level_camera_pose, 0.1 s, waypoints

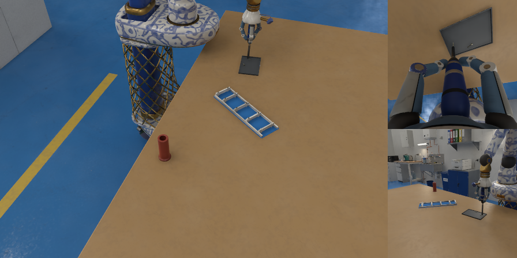R 258 937 1555, -1 100 0, -89 -1 -46, 21, tips 0 -18 146, 21 10 146, -10 9 145. Base. Camera 1056, -1 71 71, 100 1 0
R564734639499600500411499454021t500500500i500500500m500500500 B500500500

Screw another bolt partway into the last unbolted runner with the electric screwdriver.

R566734638500600500423500436020t500530481i464479472m531480472
